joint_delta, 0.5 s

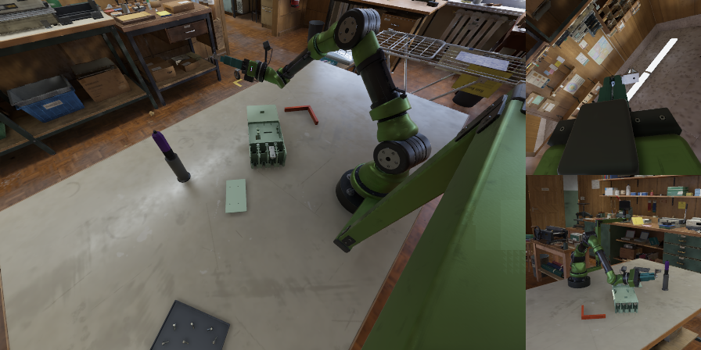R joints 18 49 9 87 -28 -75 -106, 664 8 239, 85 49 19, -52 73 43, 7. Camera 31 449 536, 41 -41 -81, -71 -71 0

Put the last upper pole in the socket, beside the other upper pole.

R469448513549547654563494
